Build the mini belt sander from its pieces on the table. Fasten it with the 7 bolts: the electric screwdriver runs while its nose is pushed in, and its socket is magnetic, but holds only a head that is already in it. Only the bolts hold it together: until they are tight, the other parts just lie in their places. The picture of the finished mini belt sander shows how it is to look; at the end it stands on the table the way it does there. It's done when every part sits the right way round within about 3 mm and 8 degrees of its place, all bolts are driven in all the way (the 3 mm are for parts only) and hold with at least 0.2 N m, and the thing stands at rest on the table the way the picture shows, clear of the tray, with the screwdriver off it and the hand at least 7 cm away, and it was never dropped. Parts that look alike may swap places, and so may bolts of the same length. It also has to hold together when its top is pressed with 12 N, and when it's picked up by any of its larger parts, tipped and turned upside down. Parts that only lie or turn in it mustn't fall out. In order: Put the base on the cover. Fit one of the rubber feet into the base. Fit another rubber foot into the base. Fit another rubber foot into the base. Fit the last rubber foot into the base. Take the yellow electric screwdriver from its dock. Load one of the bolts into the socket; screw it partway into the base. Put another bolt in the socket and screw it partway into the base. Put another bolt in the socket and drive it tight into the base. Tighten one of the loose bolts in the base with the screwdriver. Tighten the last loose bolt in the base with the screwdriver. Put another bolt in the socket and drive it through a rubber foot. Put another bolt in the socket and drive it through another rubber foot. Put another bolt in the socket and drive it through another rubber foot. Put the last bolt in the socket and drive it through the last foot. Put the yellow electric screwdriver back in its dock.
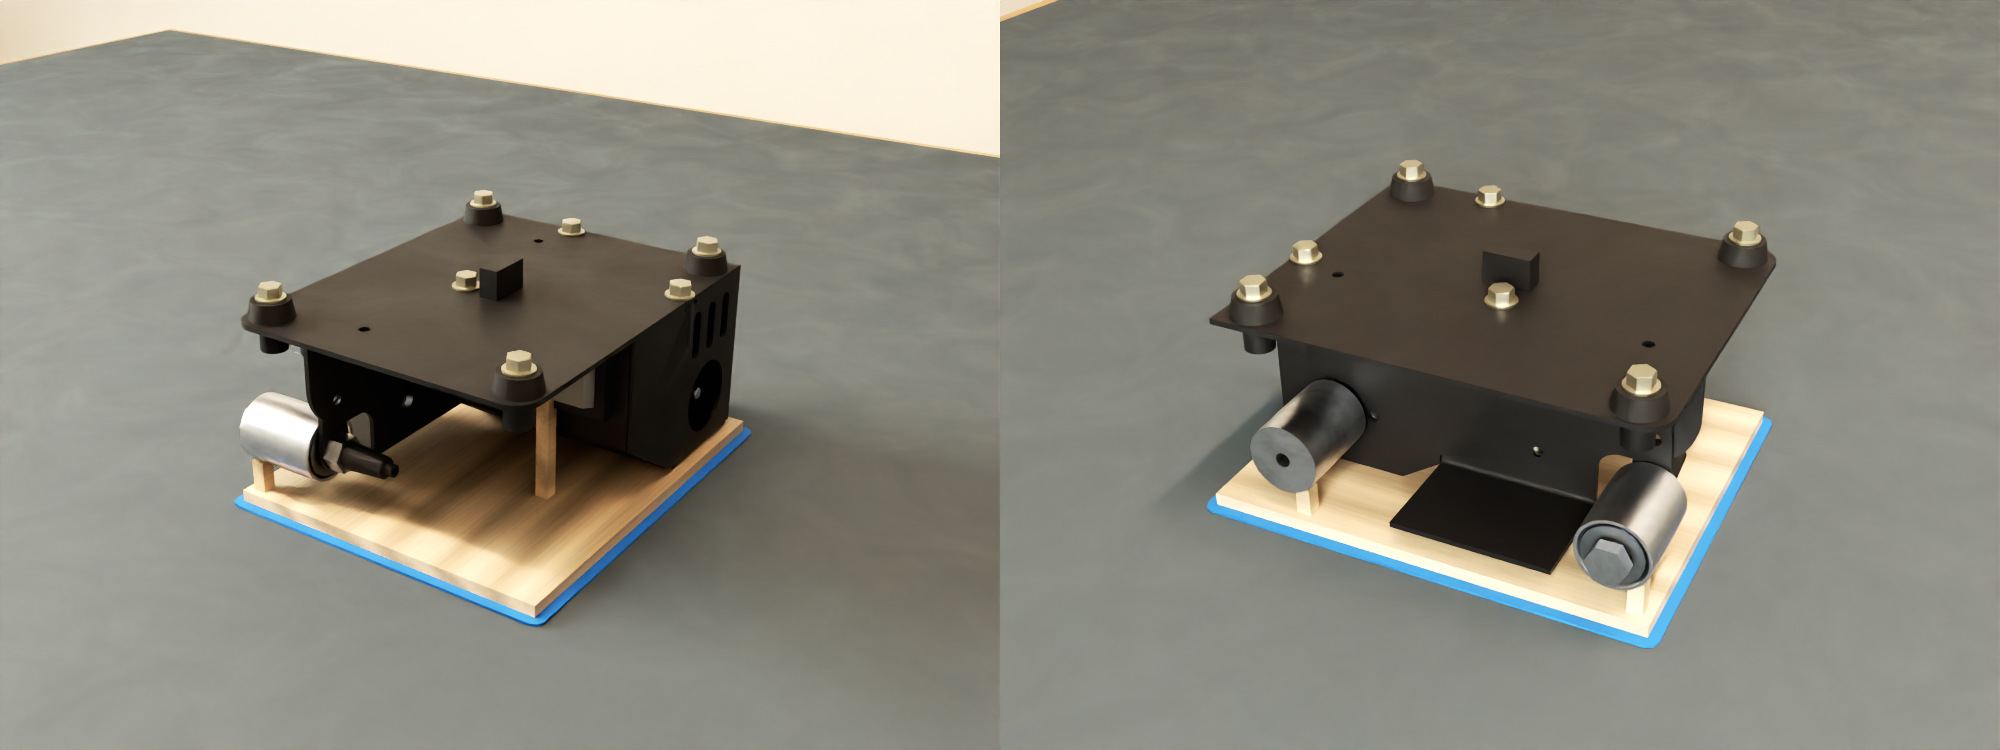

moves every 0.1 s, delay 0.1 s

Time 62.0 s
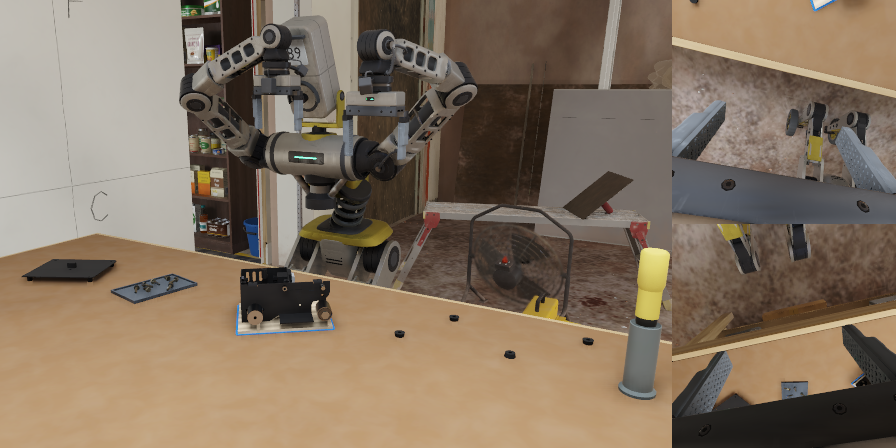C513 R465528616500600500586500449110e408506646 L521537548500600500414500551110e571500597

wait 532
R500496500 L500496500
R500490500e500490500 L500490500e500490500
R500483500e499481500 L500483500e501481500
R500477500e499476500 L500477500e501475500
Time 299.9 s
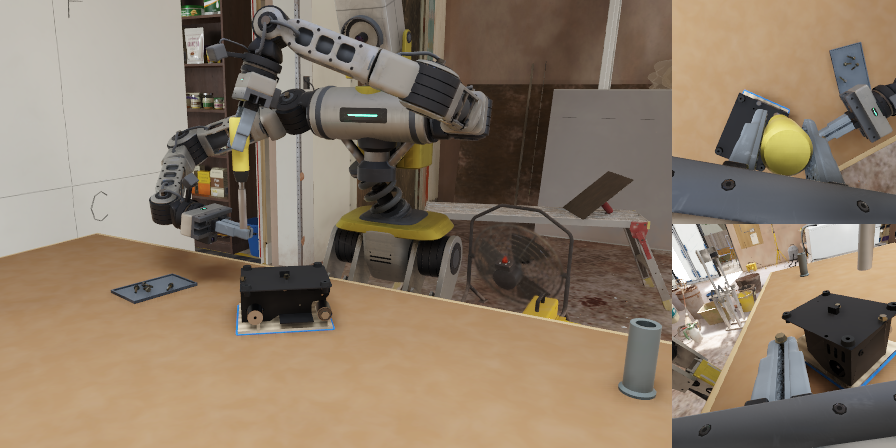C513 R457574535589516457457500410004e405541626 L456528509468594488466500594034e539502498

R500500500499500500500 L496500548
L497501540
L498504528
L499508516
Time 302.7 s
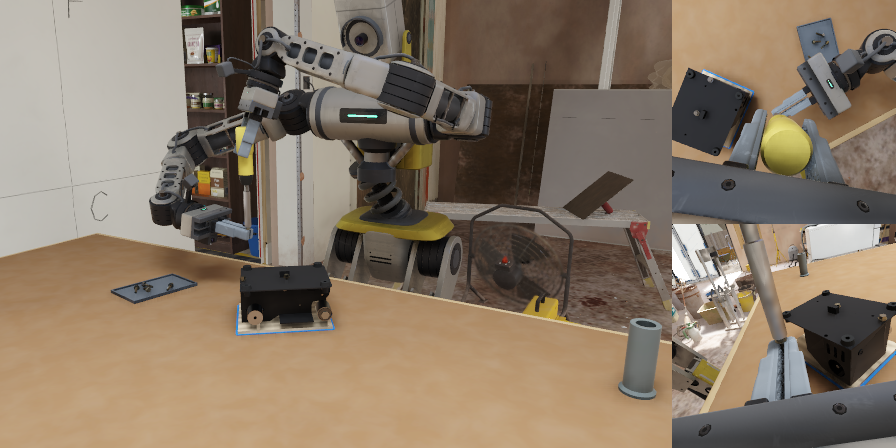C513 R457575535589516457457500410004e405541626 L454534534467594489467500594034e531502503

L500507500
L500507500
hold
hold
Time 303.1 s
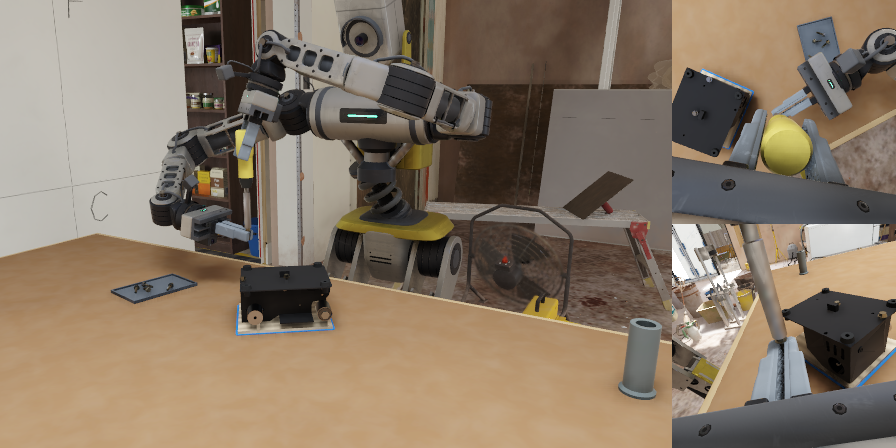C513 R457575535589517457457500410004e405541626 L454536534467594489466499594034e531503503

R500497500 L501502501
L501500500
hold
hold
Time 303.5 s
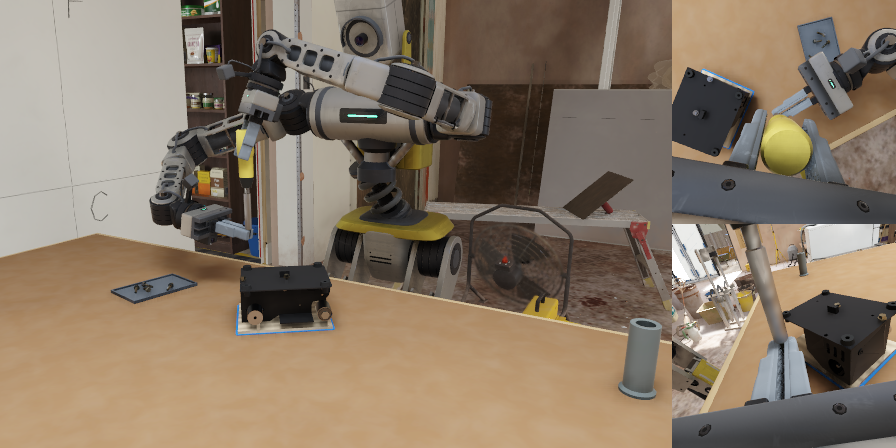C513 R457574535589516457457500410004e405541626 L454535534467594488466500594034e531503503

hold
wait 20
R500499500500500500516
hold
hold
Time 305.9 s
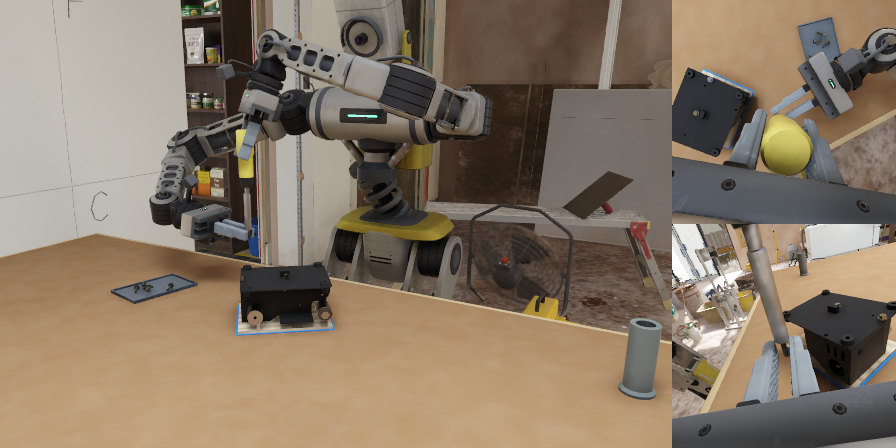C513 R457574534589516457457500410020e405541626 L454536534467594488466500594034e531503503

hold
hold
R494500503503500500500
R485497507507501499500e497489505
R478497508518503498500 L503499494e506497497
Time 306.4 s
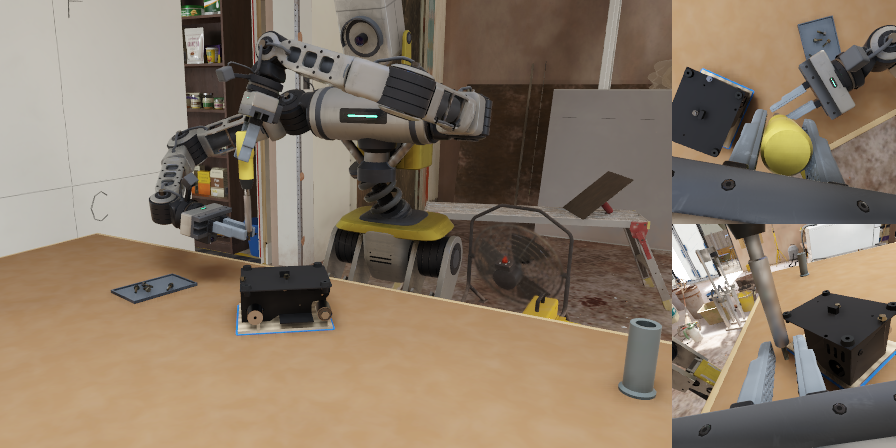C513 R456574535589517458457501410020e405541626 L454536534467594489466500594034e531504503

R476500506530507497500 L507501486
R477503503538510496500 L512502477
R478504500540512496500 L516502471
R478505499540514496500 L517503469
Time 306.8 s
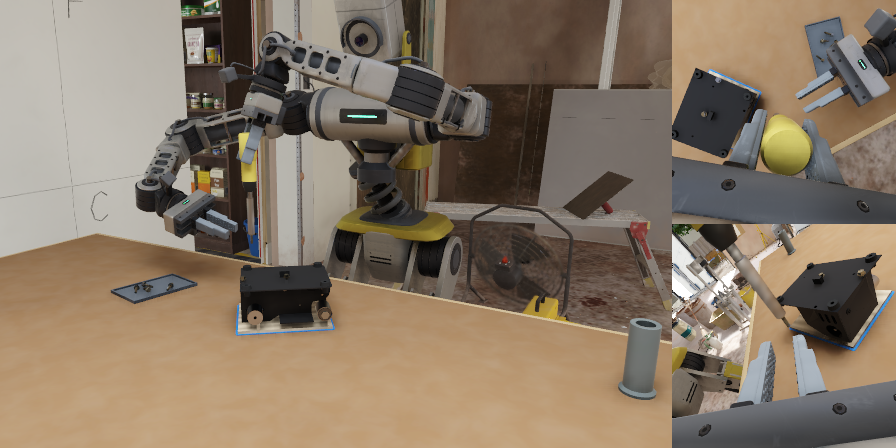C513 R447574538586529459450538422020e404534628 L457537528467594489466500594034e535504500

R480506498540516496500 L516506471
R481507498539519497500 L511508478
R482507498538521498500e497486493 L506510486
R482506498537522498500 L503510494
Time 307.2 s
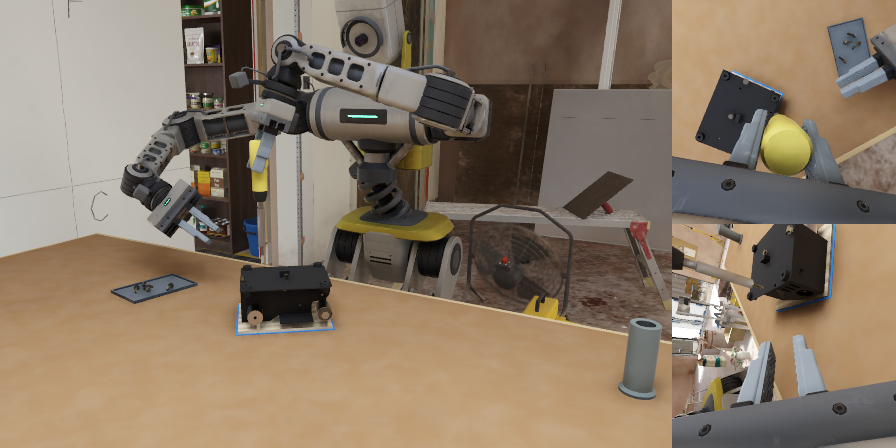C513 R438576537579549462440575471020e402529626 L463540516467594489467500594034e545508495

R483506497536524498500 L501509499
R483506497534526499500 L500505500
R483506497533527500500
R484506497532529500500
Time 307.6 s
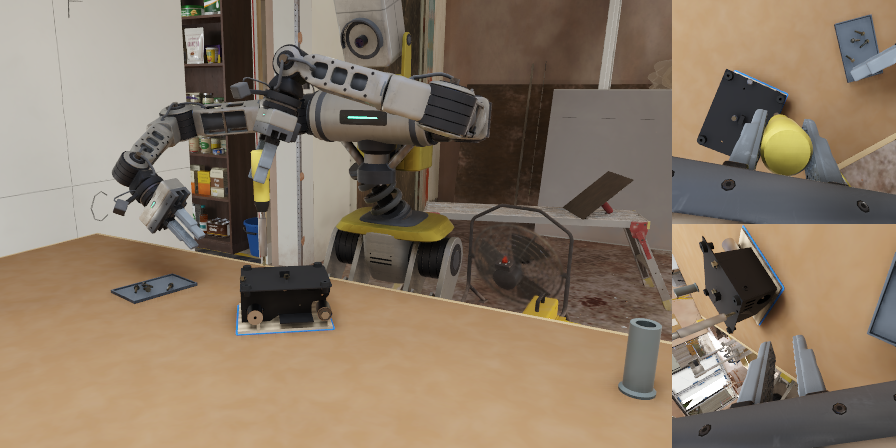C513 R430579536568566467444575535020e401523623 L464544514467594489467500594034e546511494

R484506497531531501500
R483505497529532501500
R483505497527533502500
R483506497526535503500e501485487
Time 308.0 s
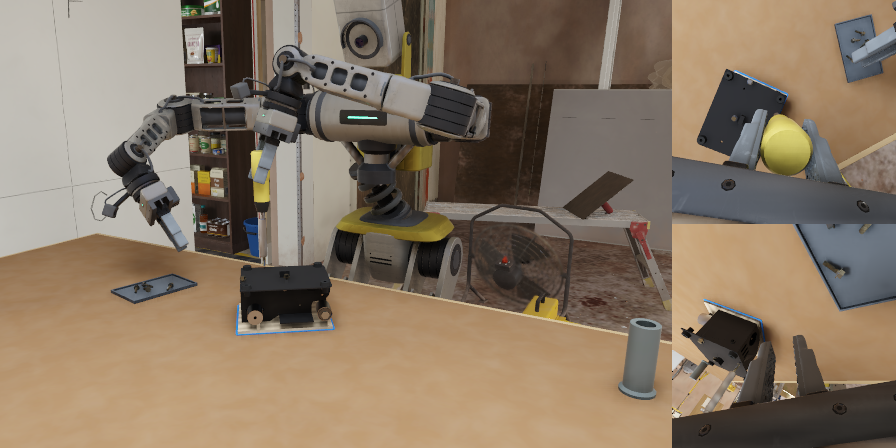C513 R422582535554580474472546584020e401519618 L464544514467594489466500594034e546511494

R482505497524536504500
R482505497522536505500
R482507498521537506500
R481507497519539507500
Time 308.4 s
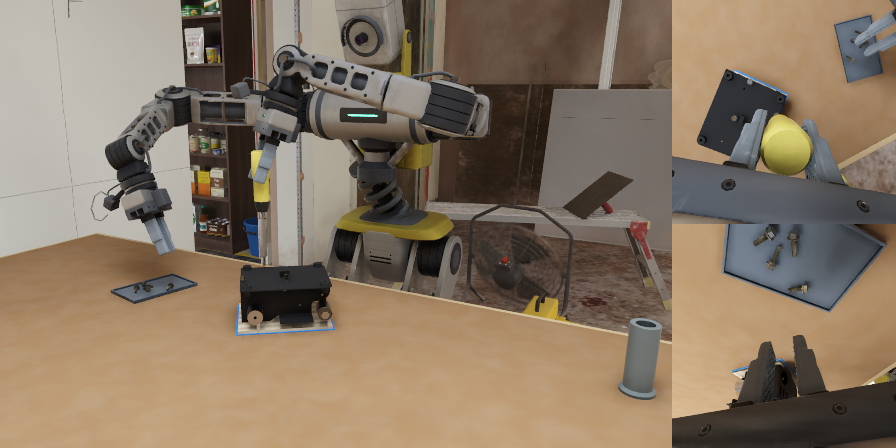C513 R414584533537591482521511597020e402513612 L464544514467594489466500594034e546510494

R481507497517539507500
R481508497514540508500
R480510497513540509500e506490480
R480514497511539510500
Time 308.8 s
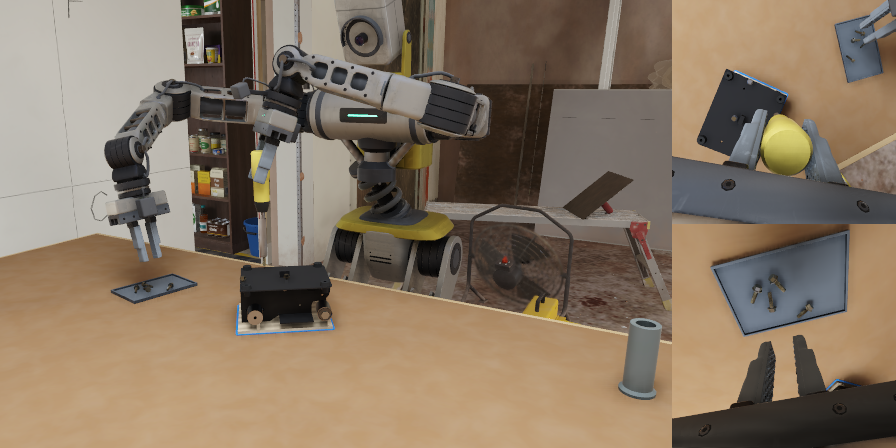C513 R406588532518598490572494569020e403509605 L464544514467594489466500594034e546510494

R481517497508537510500
R487519498505527508500e503508486
R494520500503515505500
R498517501501506502500
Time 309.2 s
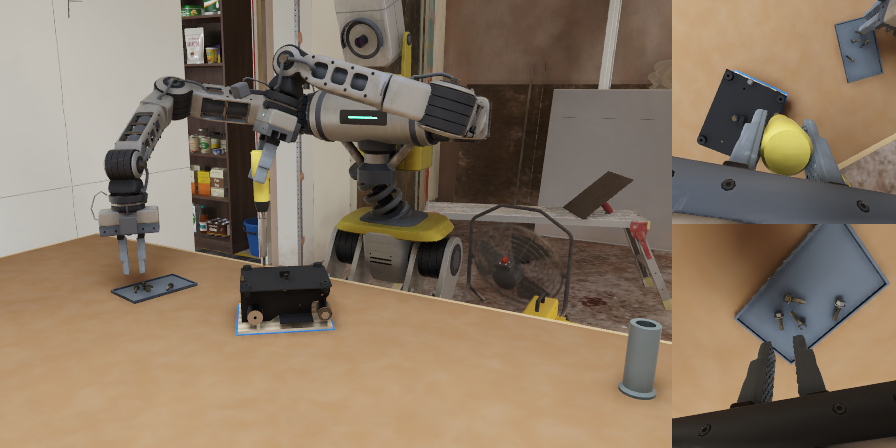C513 R398595531501600499597499523020e405509597 L464543514467594489466500594034e546510494

R500513500
R501508500500500500500
hold
R500500500
